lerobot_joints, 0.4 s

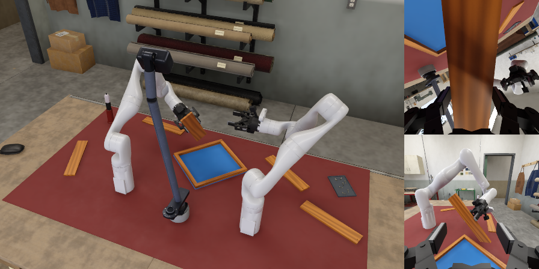R joints -42 49 -42 119 -67 66 152, 431 -107 1072, 0 100 0, 100 0 0, 85. L joints -1 53 5 90 -54 99 3, 431 111 966, -51 -82 -27, 65 -57 50, 71. Camera -997 -499 2074, 74 29 -60, 37 -93 1
{"right_j1.pos": -41.9, "right_j2.pos": 49.3, "right_j3.pos": -42.2, "right_j4.pos": 118.6, "right_j5.pos": -67.1, "right_j6.pos": 66.2, "right_j7.pos": 151.5, "right_grip.pos": 100, "left_j1.pos": -1.1, "left_j2.pos": 52.8, "left_j3.pos": 4.6, "left_j4.pos": 89.7, "left_j5.pos": -53.7, "left_j6.pos": 99.3, "left_j7.pos": 3.0, "left_grip.pos": 83}

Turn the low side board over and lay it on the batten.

{"right_j1.pos": -41.9, "right_j2.pos": 49.3, "right_j3.pos": -42.3, "right_j4.pos": 118.6, "right_j5.pos": -67.1, "right_j6.pos": 66.2, "right_j7.pos": 151.5, "right_grip.pos": 100, "left_j1.pos": 1.5, "left_j2.pos": 51.2, "left_j3.pos": 2.2, "left_j4.pos": 106.0, "left_j5.pos": -74.9, "left_j6.pos": 92.9, "left_j7.pos": -6.5, "left_grip.pos": 76}
